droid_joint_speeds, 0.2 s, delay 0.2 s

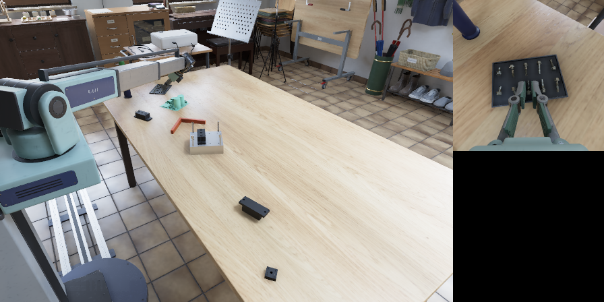R joints -40 80 289 274 43 -85 -98, 712 769 783, -46 50 -73, 73 68 0, 11. Torso joints 630. Base. Camera 94 -851 1428, 46 70 -55, 84 -55 1

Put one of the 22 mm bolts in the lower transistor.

[0.00, 0.08, -0.007, -0.006, 0.00, -0.06, 0.06, 0.92, 0.000, 0.000, 0.000, 0.00]
